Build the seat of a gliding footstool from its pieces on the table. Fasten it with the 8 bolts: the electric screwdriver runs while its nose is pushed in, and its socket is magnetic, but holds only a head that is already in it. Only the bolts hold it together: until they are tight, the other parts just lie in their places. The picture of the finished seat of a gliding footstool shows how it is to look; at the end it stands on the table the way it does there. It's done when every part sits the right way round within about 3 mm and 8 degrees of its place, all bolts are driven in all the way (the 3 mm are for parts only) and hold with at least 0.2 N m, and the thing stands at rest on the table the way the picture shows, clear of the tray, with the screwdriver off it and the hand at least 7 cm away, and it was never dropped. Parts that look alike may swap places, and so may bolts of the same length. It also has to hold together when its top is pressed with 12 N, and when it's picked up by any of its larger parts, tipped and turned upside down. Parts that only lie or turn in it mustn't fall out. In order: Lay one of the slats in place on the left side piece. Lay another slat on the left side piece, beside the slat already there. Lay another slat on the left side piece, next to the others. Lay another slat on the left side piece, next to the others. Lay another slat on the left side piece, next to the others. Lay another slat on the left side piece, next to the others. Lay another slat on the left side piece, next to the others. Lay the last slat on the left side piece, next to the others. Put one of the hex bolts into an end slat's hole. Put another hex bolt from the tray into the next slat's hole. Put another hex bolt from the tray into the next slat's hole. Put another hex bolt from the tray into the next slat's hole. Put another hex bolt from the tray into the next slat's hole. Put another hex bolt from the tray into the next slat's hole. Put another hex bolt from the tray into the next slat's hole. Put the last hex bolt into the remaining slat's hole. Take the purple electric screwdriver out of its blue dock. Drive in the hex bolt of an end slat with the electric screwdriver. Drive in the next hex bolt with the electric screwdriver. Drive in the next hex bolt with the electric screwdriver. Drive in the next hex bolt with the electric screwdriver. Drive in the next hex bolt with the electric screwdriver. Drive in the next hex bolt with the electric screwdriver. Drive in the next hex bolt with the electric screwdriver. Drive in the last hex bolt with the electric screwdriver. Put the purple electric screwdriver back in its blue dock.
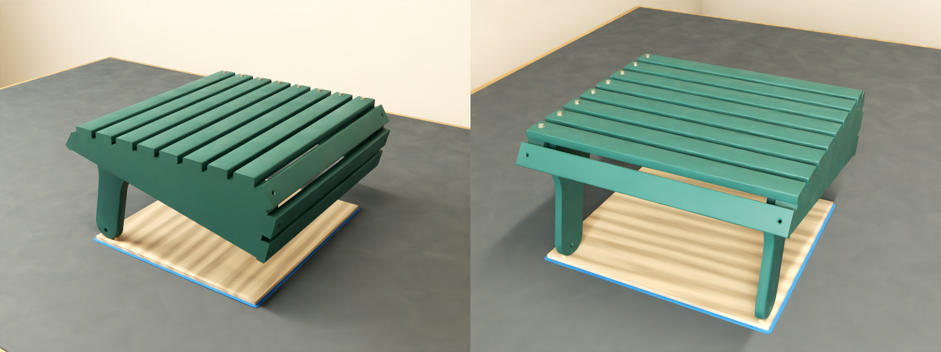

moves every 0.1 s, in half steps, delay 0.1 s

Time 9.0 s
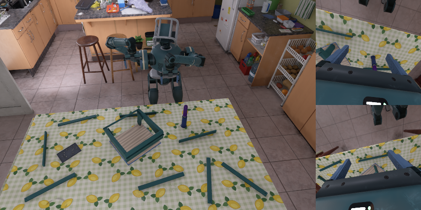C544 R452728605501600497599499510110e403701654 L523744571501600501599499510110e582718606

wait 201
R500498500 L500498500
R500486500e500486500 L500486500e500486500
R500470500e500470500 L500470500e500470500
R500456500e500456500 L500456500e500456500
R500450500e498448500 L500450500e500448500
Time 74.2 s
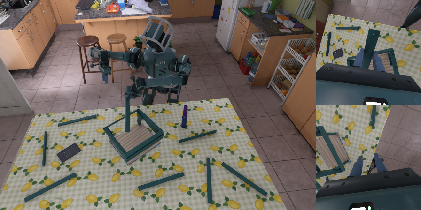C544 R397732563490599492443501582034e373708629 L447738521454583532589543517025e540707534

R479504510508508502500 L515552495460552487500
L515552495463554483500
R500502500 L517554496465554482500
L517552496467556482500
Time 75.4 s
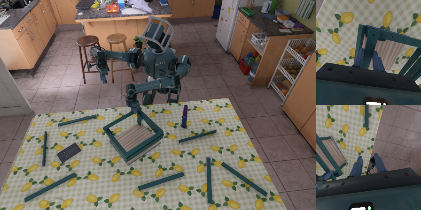C544 R393733565489599497447496585034e373708631 L456771518502600500563499422025e527711537

hold
hold
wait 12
L500502500
L500504502
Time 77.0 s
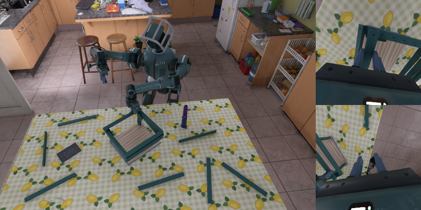C544 R393733565489599497447496585034e373708631 L455771518501600500563499423025e527712537

L499508504
L501510504
L502510500
L502510499
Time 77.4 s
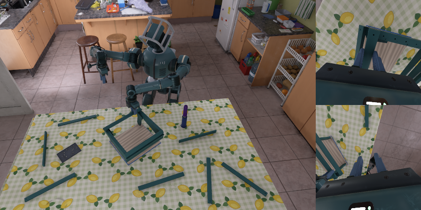C544 R393733565489599497447496585034e373708631 L455773518501600500563499422025e527712537

L500512498
L500512500
L500510500
L500498500
hold
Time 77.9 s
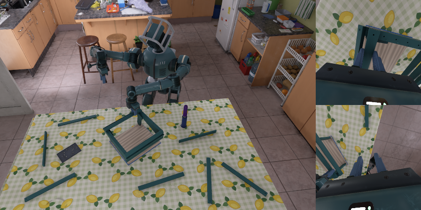C544 R393733565489599497447497585034e373708631 L455775518501600500563499423025e527713536

hold
hold
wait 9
L500500500500500500514
L502500500500500500505
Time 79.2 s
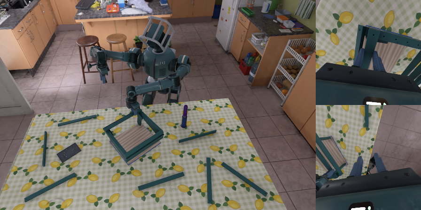C544 R393733565489599497447496585034e373708631 L455775518501600500563499423025e527713536

hold
L500492500
L500478500
L500478500
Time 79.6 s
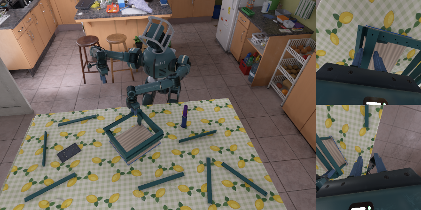C544 R393733565489599497447496585034e373708631 L456774518501600500563499423030e527713536

L500490500500500500477
hold
L500502502
hold
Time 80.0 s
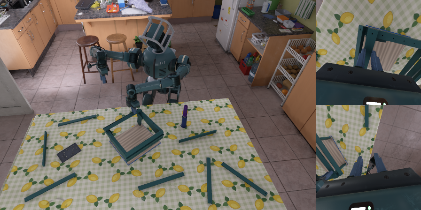C544 R393733565489599497447496585034e373708631 L456771518501600500563499422012e527712537

L500502500
hold
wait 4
L500502500
L500504500
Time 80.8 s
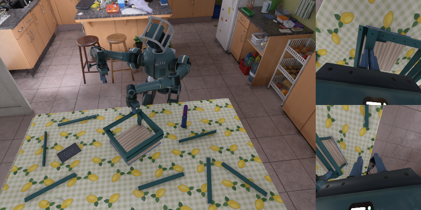C544 R393733565489599497447496585034e373708631 L456772518501600500563499423005e527712537

L500506500
L500508500
L500508500
L500508500
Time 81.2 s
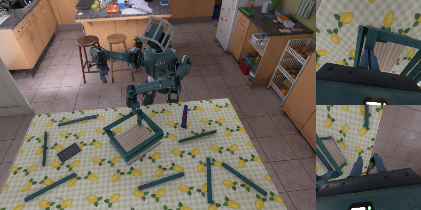C544 R393733565489599497447496585034e373708631 L456773518501600500563499423005e527712536

hold
L500508502
L499508504
L497508505
L496508507
L496506507
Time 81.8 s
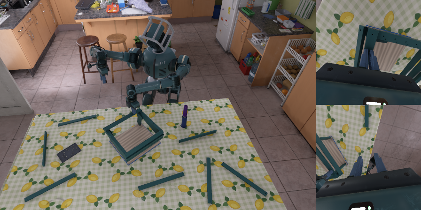C544 R394733565489599497447496585034e373708631 L455773519501600499563499423005e527712536

L497504503
L497506505
hold
hold
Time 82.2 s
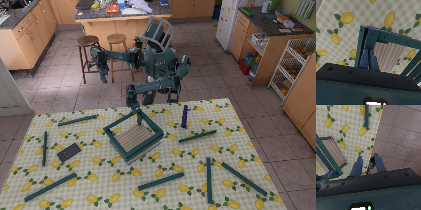C544 R394733565489599497447496585034e373708631 L455773519501600499563499423005e527713537

hold
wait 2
Le502538490
hold
hold
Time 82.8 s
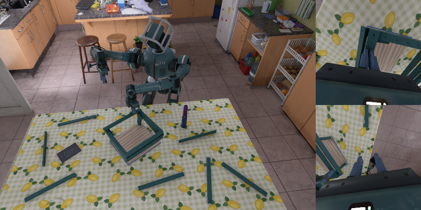C544 R393733565489599497447496585034e373708631 L455773520501600500563499423005e527715536

hold
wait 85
L497504503
L497504505
L494504507
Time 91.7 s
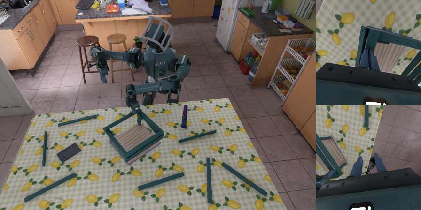C544 R394733565489599497447496585034e373708631 L454773520501600500563499423005e527717535

hold
L498504501
L501504496
L502504492
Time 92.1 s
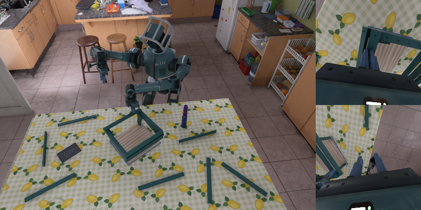C544 R393733565489599497447496585034e373708631 L454773520501600500563499423005e526717536

L502498490
L504482491
L510468492500494502540
L525468489503478505540
